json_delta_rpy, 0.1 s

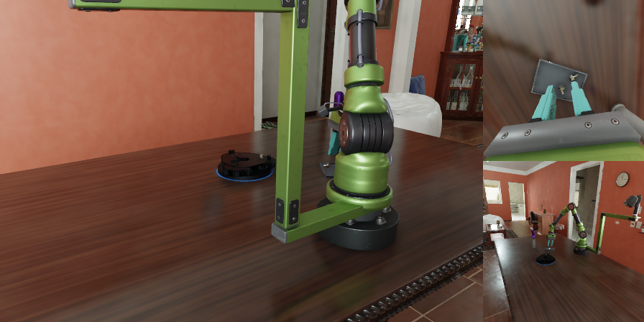R 279 -229 815, 17 7 -98, 98 -8 17, 32. Camera -494 604 1175, 80 -51 -33, -54 -84 0

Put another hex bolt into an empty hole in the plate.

{"arm": {"position": {"x": 0.0, "y": 0.0, "z": -6.7}, "grip": 0.21}}
